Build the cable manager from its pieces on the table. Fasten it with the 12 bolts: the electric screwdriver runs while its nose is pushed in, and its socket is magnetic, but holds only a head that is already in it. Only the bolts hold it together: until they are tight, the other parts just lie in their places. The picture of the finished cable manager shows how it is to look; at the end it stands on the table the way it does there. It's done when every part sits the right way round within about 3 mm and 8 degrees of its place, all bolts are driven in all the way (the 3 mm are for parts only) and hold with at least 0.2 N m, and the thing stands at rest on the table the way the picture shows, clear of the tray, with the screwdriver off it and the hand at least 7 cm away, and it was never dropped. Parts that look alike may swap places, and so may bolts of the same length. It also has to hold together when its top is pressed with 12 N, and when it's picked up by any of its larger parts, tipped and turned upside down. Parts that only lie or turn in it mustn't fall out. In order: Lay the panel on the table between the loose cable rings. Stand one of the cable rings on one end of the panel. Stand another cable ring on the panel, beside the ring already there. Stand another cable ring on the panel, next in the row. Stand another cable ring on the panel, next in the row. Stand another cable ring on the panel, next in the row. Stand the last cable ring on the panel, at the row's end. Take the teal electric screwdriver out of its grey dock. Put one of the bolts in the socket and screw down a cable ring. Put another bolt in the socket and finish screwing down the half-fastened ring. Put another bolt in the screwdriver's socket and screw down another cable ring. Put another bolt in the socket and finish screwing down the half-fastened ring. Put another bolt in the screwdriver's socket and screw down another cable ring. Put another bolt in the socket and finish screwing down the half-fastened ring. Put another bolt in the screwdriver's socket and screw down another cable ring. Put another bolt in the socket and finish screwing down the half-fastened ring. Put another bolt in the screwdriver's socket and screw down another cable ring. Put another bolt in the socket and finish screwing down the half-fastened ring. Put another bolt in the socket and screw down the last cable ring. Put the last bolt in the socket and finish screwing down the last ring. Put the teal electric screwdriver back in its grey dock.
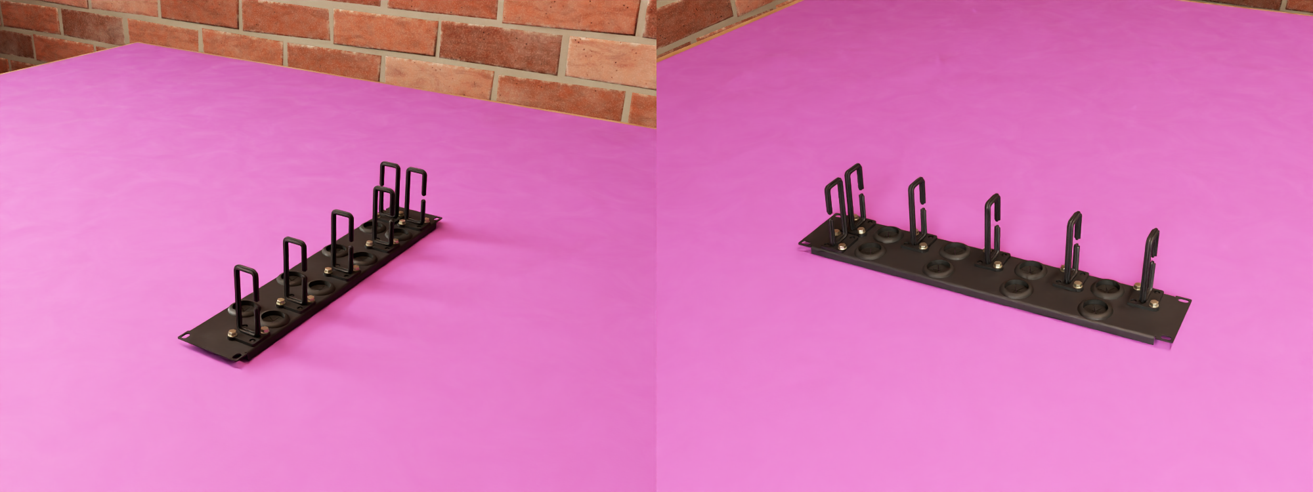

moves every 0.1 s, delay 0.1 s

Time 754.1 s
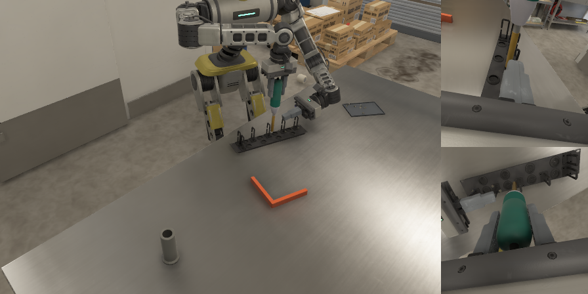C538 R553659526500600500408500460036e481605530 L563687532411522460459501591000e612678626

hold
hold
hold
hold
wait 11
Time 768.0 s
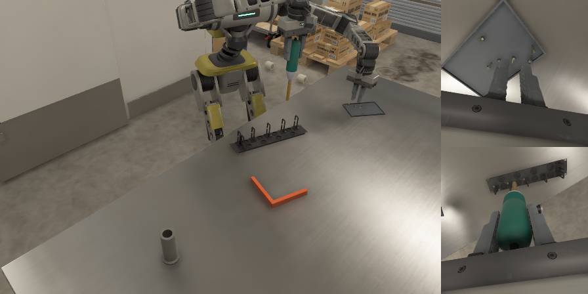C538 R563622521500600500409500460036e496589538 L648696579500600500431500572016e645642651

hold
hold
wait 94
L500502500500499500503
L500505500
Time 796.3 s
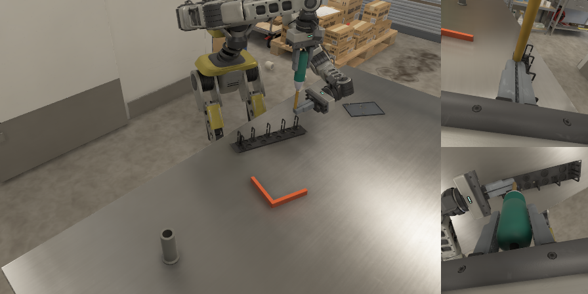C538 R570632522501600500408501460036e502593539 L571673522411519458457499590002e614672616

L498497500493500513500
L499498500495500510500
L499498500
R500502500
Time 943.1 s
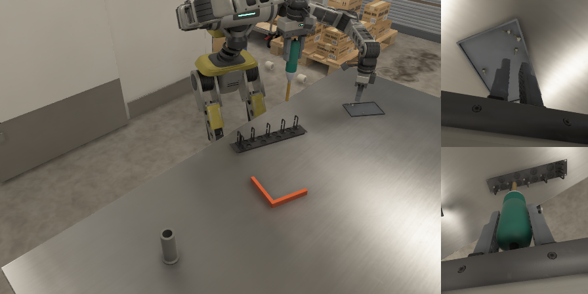C538 R562622520501600500409501459036e495589538 L650696581501600500543500590014e646639653

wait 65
L500501500500500500497
L500505500500501500500
L499509500500503500500
L499513500500505500500
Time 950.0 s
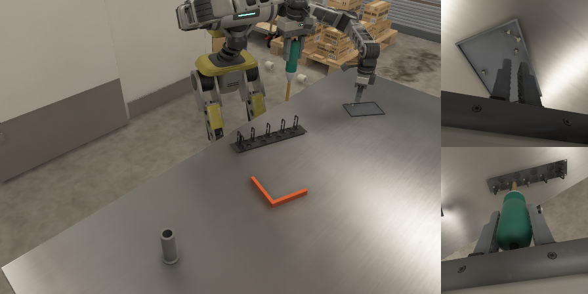C538 R562622520501600500409501459036e495589538 L650698581501600500544500590011e646639653

L500514500500505500500
L501512500500503500500
L501509500500501500503
L500507501
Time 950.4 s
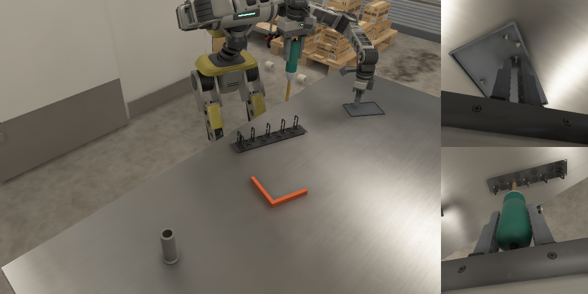C538 R562622520501600500409501459036e495589538 L650703581500600500550500587013e645641652

L500505501500500500494
hold
L500501500
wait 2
L499501500
L499501500500500500494
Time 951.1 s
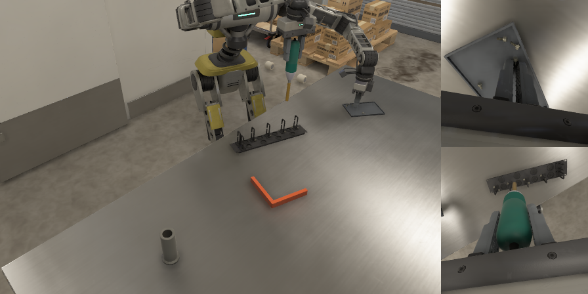C538 R562622520501600500409501459036e495589538 L650705581500600500550500587006e645642652

hold
hold
hold
hold
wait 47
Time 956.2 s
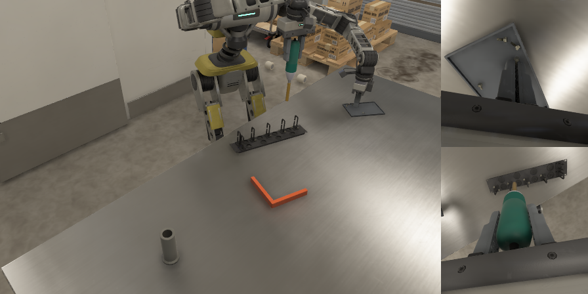C538 R562622520501600500409501459036e495589538 L650705581500600500550500587002e645642652

hold
R503500501 L500500500
R514506506 L499497500
R524511511 L498492498500500501500
R518507508 L491487493498497504500
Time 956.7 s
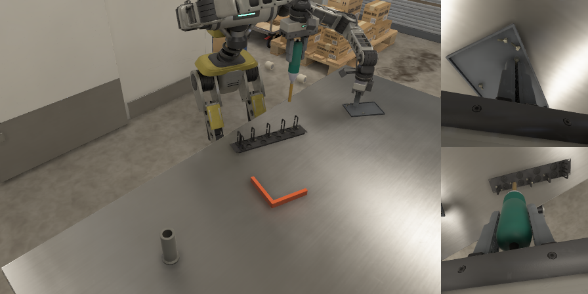C538 R566624522501600500409501459036e497589539 L650704581500600500550500587002e645642652

R506501503 L482485488497494507500
L471485480496491512500
L464486473494488516500
L460486471494486519500e495514487
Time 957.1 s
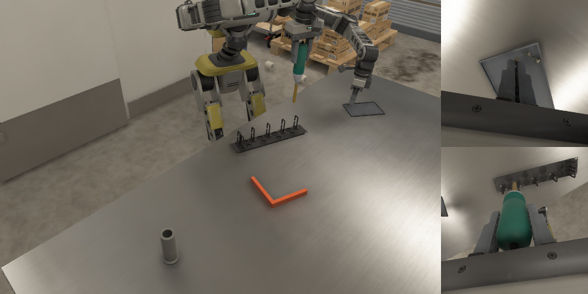C538 R569626523501600500409501459036e501590540 L640698574486599494539511591002e645642650

R500499500 L458485471495486520500
L457487470496487520500
L456488468496487520500
L457488469497487521500
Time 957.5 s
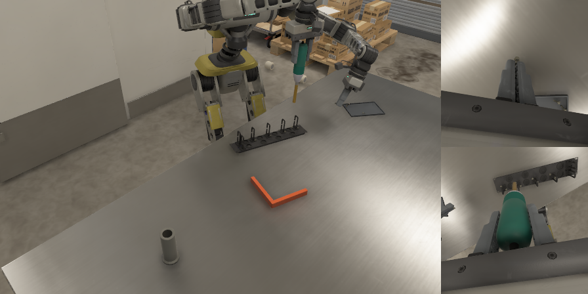C538 R569626523501600500409501459036e501590540 L622692561461590482514525596002e643648643

L459487470498488522500
L460486470499489522500
L460486469500489522500
L459487468501490522500
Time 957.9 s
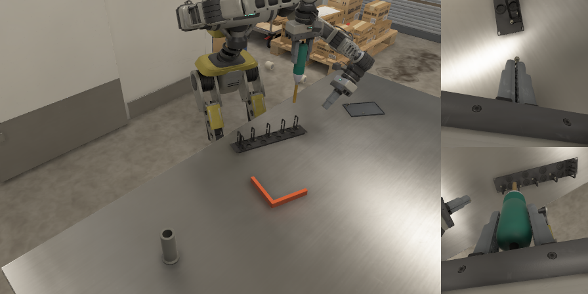C538 R569626523501600500409500459036e501590540 L603686547438573471488527595002e638655635

L458487469501490522500
L458486469501491523500
L459485469502492523500
L462485470503494523500
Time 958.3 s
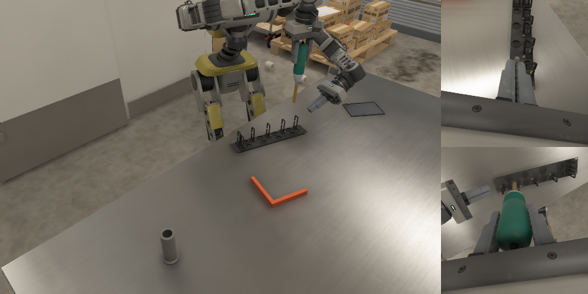C538 R569626523501600500409500459036e501590540 L585680533421549463466516593002e630663626

L466486473503495522500
L473489479502496517500
L482493486501497511500
L491496493
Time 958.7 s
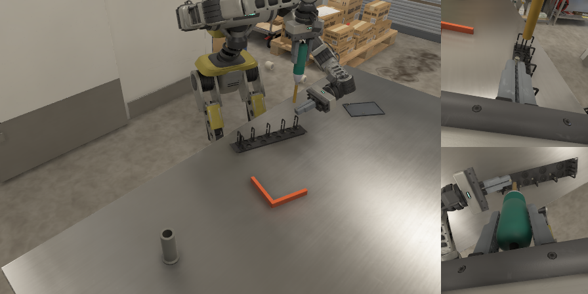C538 R569626523501600500409500459036e501590540 L572674522413526459458501591002e620668617

L497499498
L500500500500500500500
hold
hold
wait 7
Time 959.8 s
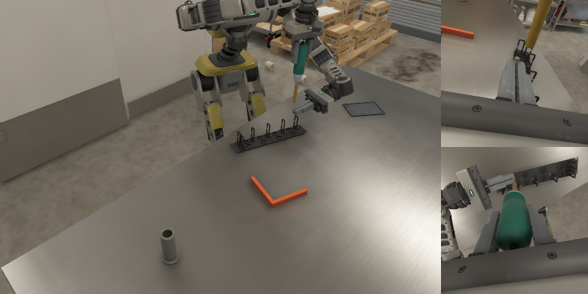C538 R569626523501600500409501459036e501590540 L570674521412524458457500590002e618669616

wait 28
R500499500
R501500499
R501502498
R501505497
R501506496
R502506496
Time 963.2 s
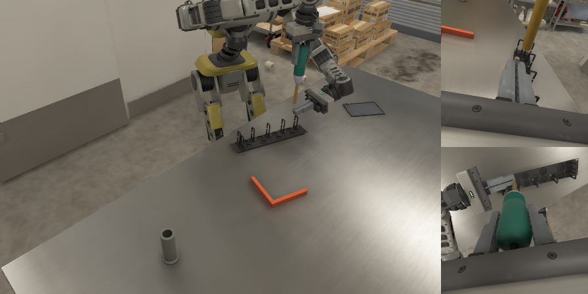C538 R570627523501600500409500459036e502591540 L570674521412524458457500590002e618669616

R502506498
R501504499 L500499500
R499502500
R499501500
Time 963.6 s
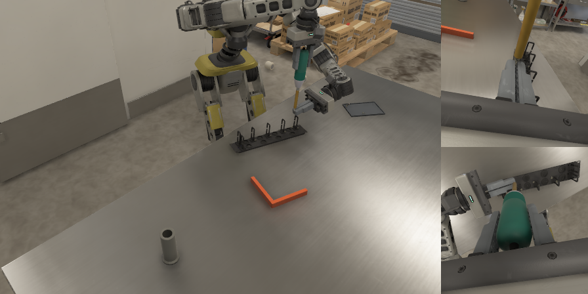C538 R570630521501600500409500459036e502593539 L570674521412524458457500590002e618669616

R500502500
R500504501
R500505501
R500506501
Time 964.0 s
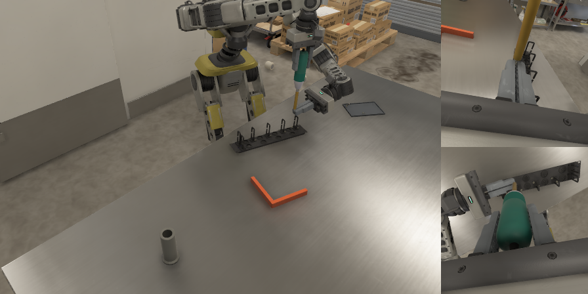C538 R570631521501600500409501459036e502593539 L570674521413524458457500590002e618669616

R500506501 L500497500499500502500
R500505500 L500497499498500504500
R500505500 L500496499497500506500
L500496499495500510500
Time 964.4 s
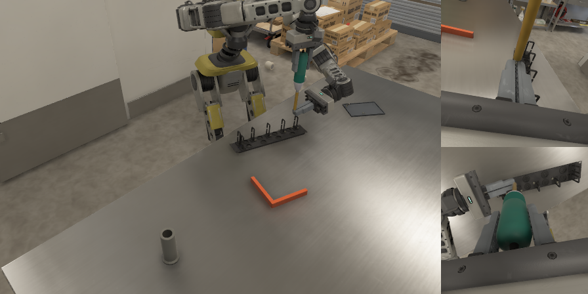C538 R570633521501600499409500459036e501594539 L570675521412524458457500590002e617670616

L499497499493500513500
L499498500493500514500
L499498500495499512500
L500498500497499507500
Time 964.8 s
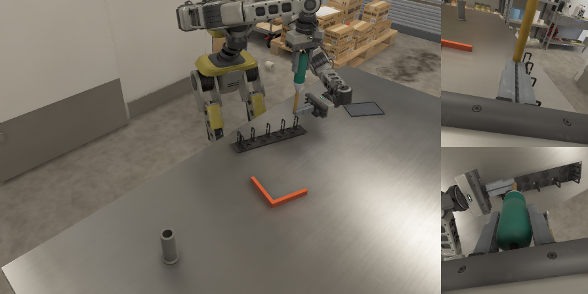C538 R570633521501600499409500459036e501594539 L570674521410505457457500590002e612673616

R500502500
R500500500
R499498500
R499498501
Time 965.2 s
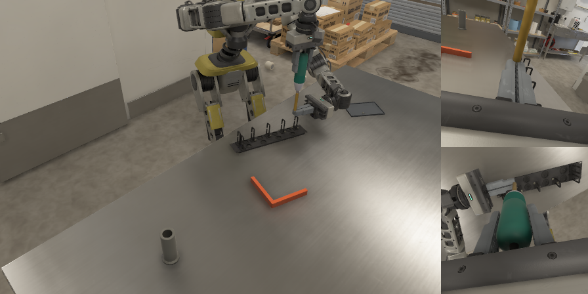C538 R570633521501600500409501459036e502594539 L570674521410499457457500590002e611675617

R499498501
hold
R500499500
hold
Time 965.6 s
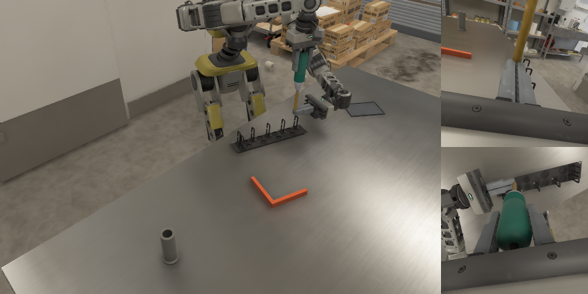C538 R570632521501600499409501459036e501593539 L570674521410498457457500590002e611675616

hold
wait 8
R499499501500500501500
hold
hold
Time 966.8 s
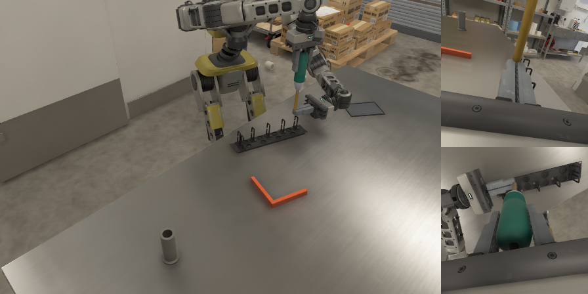C538 R570632521501600499409501459036e502593539 L570674521410498457457500590002e611675617

hold
hold
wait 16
L500500500500500500515
hold
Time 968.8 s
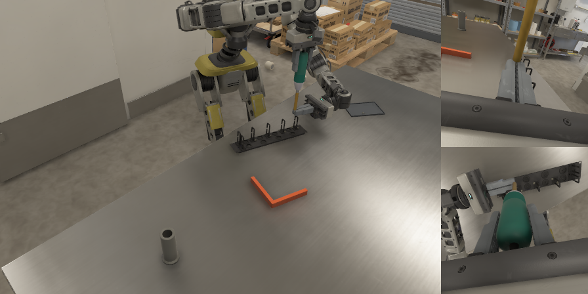C538 R570632521501600499409501459036e501593539 L570674521410498457457500590002e611675616

R500498500
hold
L500500500500500500505
R500497500
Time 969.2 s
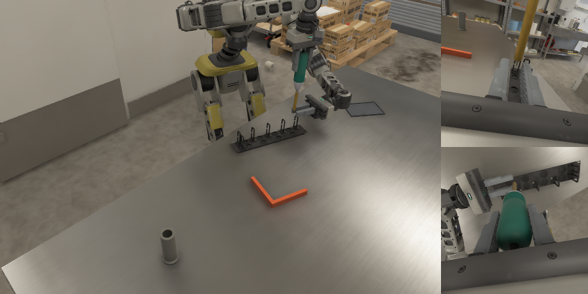C538 R570632521500600500409500459036e502593539 L570674521410498457457500590022e611675616

R499494500 L500499501
R496490500 L503499503
R490489498 L506500504500500499497
R479497496 L499501505501500497507
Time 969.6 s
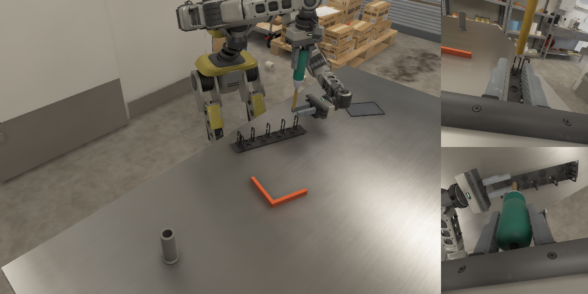C538 R569630521500600500409500459036e502592539 L571674522410498457457500590022e611675617

R467508494 L488503505503501494493e500501504
R459515492 L472506502504501491500
R456517491 L458508499505501488495
R456519490 L451508499506501487500
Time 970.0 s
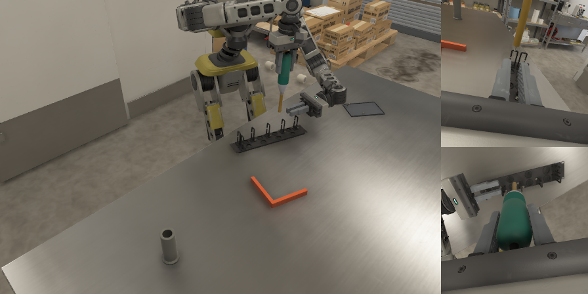C538 R554634518500600499409500459036e487594534 L563676523410510458458500591005e611675618

R455520489 L450507500506501487495
R454520491500500501500e456509498 L454509498505501489500
R456520494 L460512496505501491500
R465520496 L470516494503500494500
